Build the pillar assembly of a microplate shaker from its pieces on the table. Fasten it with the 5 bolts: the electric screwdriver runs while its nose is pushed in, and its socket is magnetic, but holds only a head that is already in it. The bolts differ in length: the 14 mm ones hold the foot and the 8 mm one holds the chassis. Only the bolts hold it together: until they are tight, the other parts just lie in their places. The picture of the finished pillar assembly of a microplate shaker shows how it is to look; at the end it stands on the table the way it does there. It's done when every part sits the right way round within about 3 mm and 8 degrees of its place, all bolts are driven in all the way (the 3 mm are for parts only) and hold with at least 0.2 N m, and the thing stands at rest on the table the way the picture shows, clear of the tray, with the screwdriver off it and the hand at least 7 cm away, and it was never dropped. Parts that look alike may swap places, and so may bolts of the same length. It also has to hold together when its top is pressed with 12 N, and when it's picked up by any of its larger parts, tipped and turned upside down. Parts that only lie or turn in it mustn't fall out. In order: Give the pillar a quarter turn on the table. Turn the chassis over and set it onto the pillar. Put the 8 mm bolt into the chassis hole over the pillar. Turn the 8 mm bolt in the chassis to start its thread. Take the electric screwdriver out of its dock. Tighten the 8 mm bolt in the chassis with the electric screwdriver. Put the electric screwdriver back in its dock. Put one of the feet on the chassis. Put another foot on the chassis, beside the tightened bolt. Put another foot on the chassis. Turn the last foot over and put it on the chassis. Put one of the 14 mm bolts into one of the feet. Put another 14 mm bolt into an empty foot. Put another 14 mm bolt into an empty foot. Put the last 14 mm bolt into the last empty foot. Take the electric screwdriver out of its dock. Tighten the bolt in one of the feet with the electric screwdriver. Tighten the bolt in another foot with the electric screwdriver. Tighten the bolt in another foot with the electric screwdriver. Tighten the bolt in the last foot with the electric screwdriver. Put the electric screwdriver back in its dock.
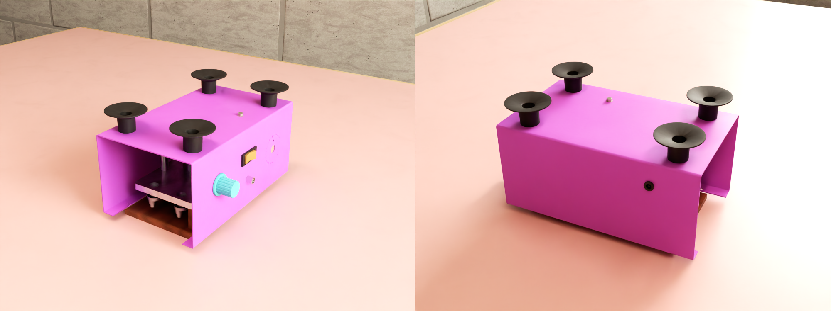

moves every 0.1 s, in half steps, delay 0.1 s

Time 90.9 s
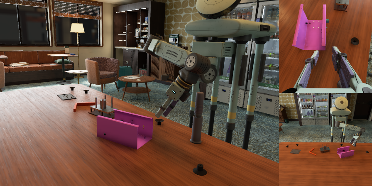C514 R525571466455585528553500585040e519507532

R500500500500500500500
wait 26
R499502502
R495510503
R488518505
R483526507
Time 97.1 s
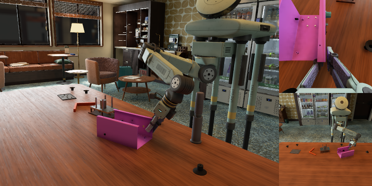C514 R514592473455585528553500585003e513516538

hold
hold
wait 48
R500496500497502497500
R499490502497502495500
R496478502492502491500
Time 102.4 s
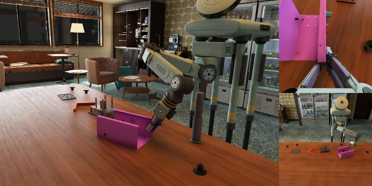C514 R514592473455585528553500585001e513516538

R495468503489500485500
R493454505486500480500
R493446505484500476500
R493442505484502473500
R495442506484502470500
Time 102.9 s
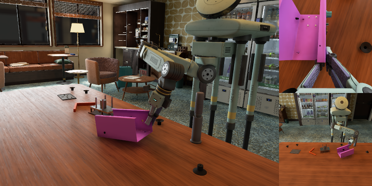C514 R512583474469593519553500585001e510514549

R493442505482500469500
R495446503479500469500
R497450500479500469500
R497452500481500467500
R500454500481498467500e490534531
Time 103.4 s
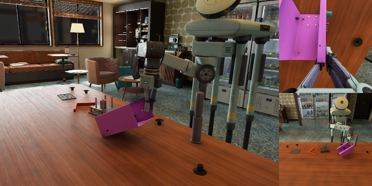C514 R511569475497600501554500584001e508517564

R503458500481498467500
R504462498479498469500
R504464495479500469500
R505468497481500467500
R507472495479500466500
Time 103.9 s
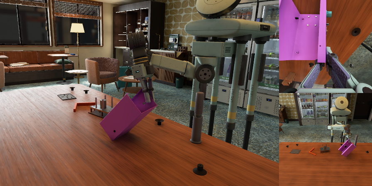C514 R511559474526595484554500584001e506525570

R504472498479498469500
R499470502481498470500
R489470506481500470500
R480474511479500472500
R469482518481500473500
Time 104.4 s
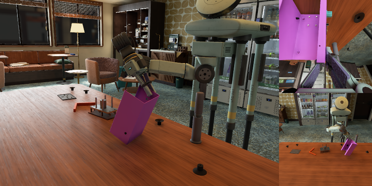C514 R511552474552579469553499585001e504536574

R465490522481502473500
R465502522482502474500
R469510521484500478500
R477512514487500484500
R487510510492500491500
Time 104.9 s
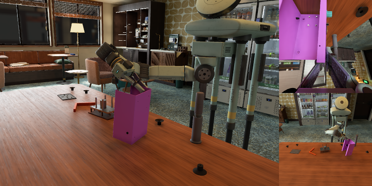C514 R503551479569558457553498585001e505548577

R492506506494500498500
hold
hold
R502496501496500499500
hold
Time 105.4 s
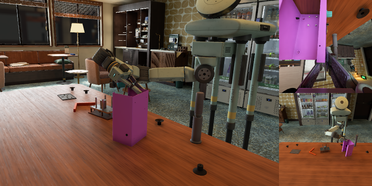C514 R501553481572554456553499585001e505551578

hold
hold
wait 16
R500498500
R500500500
R500502500496500502500
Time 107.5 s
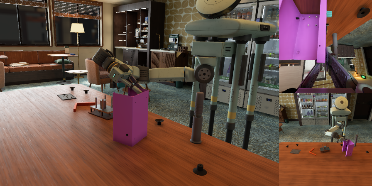C514 R501553481572553455553499585001e505552578

R499504502
R499504502
R499506502496500499500
R500496500497500500500
hold
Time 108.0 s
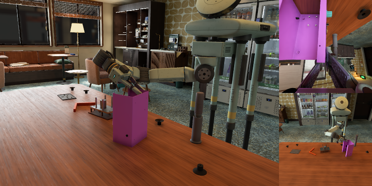C514 R501554481572552454553501585001e505553579

hold
R500496500
hold
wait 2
R500498500500500500534
hold
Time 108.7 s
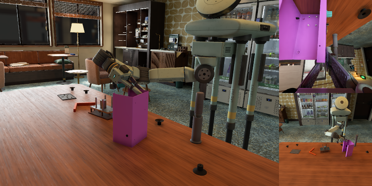C514 R501554481572553455553501585001e505553578

hold
hold
hold
hold
hold
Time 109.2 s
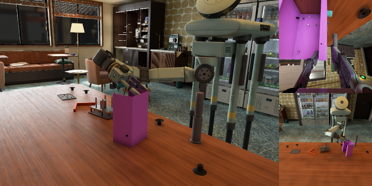C514 R501554481572553455553501585040e505553578

R493496505
R485490511
R474482518
R466476521
R461472524
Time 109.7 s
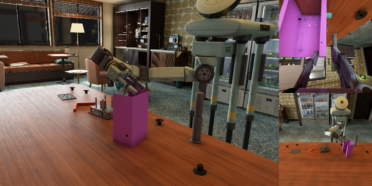C514 R497551483572553454553501585040e505551578

R459470526
R466474521
R475482513
R486490507
hold
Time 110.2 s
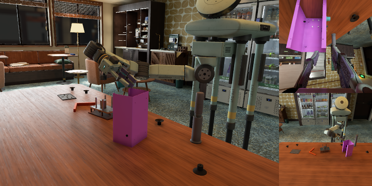C514 R489545488572553455553501585040e504545576

hold
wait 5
R500500500500500500496
R501494498502500504500
R501486496506500511500
R503478490513498519500
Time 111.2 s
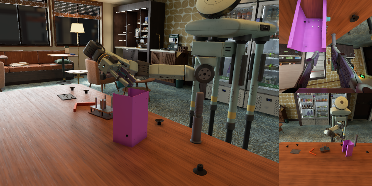C514 R488544489571554455553501585035e504544576

R506474484516496527500
R508476478520492535500e508410475
R514476475523486541500e516388472
R514480475522482542500
R514484475519478543500
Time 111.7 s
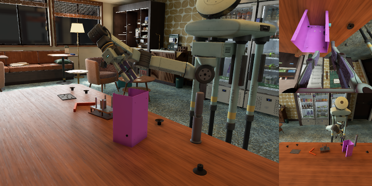C514 R490539484557576469548501588036e506525570

R511490475517472541500
R514488475514468539500
R514488475511462536500
R515490473507458532500
R514492475504456530500
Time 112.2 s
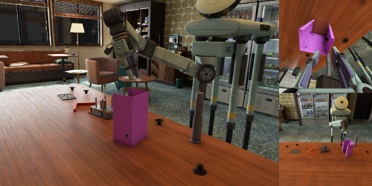C514 R493535478530595492523501597036e510510558

R515494476502454525500
R514494478500452521500
R512496476497450519500
R511496478495448515500
R514498478495448512500
